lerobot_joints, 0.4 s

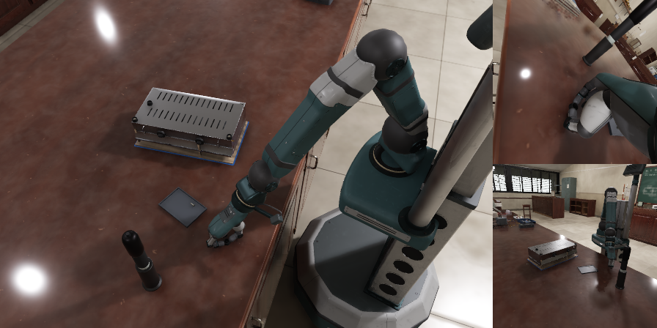R joints -57 23 119 1 0, 335 453 -3, 0 0 -100, 54 84 0, 5, tips 18 32 106, 18 60 108, 6 43 70. Torso joints 439. Base. Camera 13 847 944, 34 -53 -78, -84 -53 -1
{"j1.pos": -57.1, "j2.pos": 22.9, "j3.pos": 118.7, "j4.pos": 1.4, "j5.pos": -0.1, "grip.pos": 5, "thumb_x.pos": 17.6, "thumb_y.pos": 31.7, "thumb_z.pos": 105.8, "index_x.pos": 18.1, "index_y.pos": 59.6, "index_z.pos": 107.9, "middle_x.pos": 6.4, "middle_y.pos": 43.4, "middle_z.pos": 69.7, "t1.pos": 438.7, "forward.pos": 0.0, "left.pos": 0.0, "turn_left.pos": 0.0}

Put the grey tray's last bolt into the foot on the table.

{"j1.pos": -57.1, "j2.pos": 23.0, "j3.pos": 118.7, "j4.pos": 1.4, "j5.pos": -0.1, "grip.pos": 16, "thumb_x.pos": 17.6, "thumb_y.pos": 25.9, "thumb_z.pos": 106.1, "index_x.pos": 17.1, "index_y.pos": 67.6, "index_z.pos": 106.9, "middle_x.pos": 6.4, "middle_y.pos": 43.5, "middle_z.pos": 73.0, "t1.pos": 438.8, "forward.pos": 0.1, "left.pos": 0.0, "turn_left.pos": 0.0}
